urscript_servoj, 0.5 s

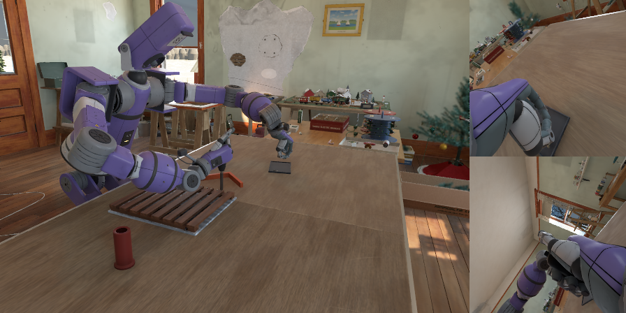R joints 102 46 -105 103 54 47 108, 457 20 965, -39 86 34, 92 36 15, 0, tips 67 95 80, 21 35 77, 5 29 63, -11 27 58. L joints 116 47 -92 86 54 -95 112, 597 324 823, -2 -5 -100, -31 -95 6, 0, tips 17 -40 106, 19 -52 108, 7 -45 63, -10 -43 56. Torso joints 328. Base. Camera 970 -969 1237, -40 87 -29, 90 43 2
servoj([1.7880, 0.8040, -1.8392, 1.8033, 0.9445, 0.8278, 1.8832]) # right
rq_move(255) # right
set_thumb([0.067, 0.095, 0.080]) # right
set_index([0.021, 0.035, 0.077]) # right
set_middle([0.005, 0.029, 0.063]) # right
set_ring([-0.011, 0.027, 0.058]) # right
servoj([2.0311, 0.8159, -1.6127, 1.5021, 0.9512, -1.6636, 1.9549]) # left
rq_move(255) # left
set_thumb([0.017, -0.040, 0.106]) # left
set_index([0.019, -0.052, 0.108]) # left
set_middle([0.007, -0.045, 0.063]) # left
set_ring([-0.010, -0.043, 0.056]) # left
set_torso([0.328])
set_base([0.000, 0.000, 0.0000])

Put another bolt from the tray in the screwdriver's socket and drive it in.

servoj([1.7722, 0.7965, -1.8425, 1.7875, 0.9456, 0.8421, 1.8854]) # right
set_thumb([0.064, 0.096, 0.079]) # right
set_index([0.021, 0.034, 0.073]) # right
set_middle([0.005, 0.030, 0.060]) # right
set_ring([-0.011, 0.028, 0.056]) # right
servoj([2.0614, 0.9285, -1.6353, 1.6550, 0.9225, -1.4800, 1.6680]) # left
set_thumb([0.021, -0.056, 0.096]) # left
set_index([0.022, -0.037, 0.098]) # left
set_ring([-0.010, -0.042, 0.056]) # left
